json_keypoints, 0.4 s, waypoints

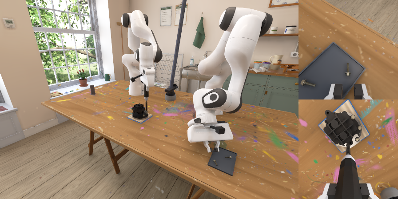R 376 -3 962, 0 0 -100, -62 -78 0, 30. L 555 482 811, 55 45 -71, 64 -77 0, 16. Camera 1137 532 1252, -77 -52 -37, -56 83 0
{"right": {"points": [376.2, -2.6, 1082.1, 391.6, 16.9, 962.1, 360.7, -21.9, 962.1]}, "left": {"points": [489.5, 428.4, 895.7, 566.7, 468.2, 810.9, 543.9, 495.9, 810.8]}}

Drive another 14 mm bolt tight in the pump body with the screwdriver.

{"right": {"points": [376.8, -2.6, 1076.8, 382.8, 5.6, 956.8, 370.4, -10.1, 956.8]}, "left": {"points": [489.5, 428.5, 895.6, 566.7, 468.3, 810.9, 543.9, 496.0, 810.7]}}
